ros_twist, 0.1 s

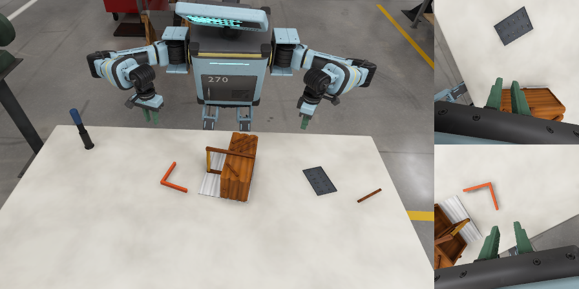R 401 -309 1051, 0 0 -100, -34 -94 0, 27. L 399 312 1052, 0 1 -100, 91 -42 0, 17. Base. Camera 1283 5 1823, -70 -4 -71, -5 100 0

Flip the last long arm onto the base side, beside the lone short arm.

right_twist: {linear: {x: 0.000, y: 0.000, z: 0.000}, angular: {x: 0.00, y: 0.00, z: 0.00}}
right_gripper: {position: 0.027}
left_twist: {linear: {x: 0.000, y: 0.000, z: 0.000}, angular: {x: 0.00, y: 0.00, z: 0.00}}
left_gripper: {position: 0.017}
cmd_vel: {linear: {x: 0.000, y: 0.132}, angular: {z: 0.00}}
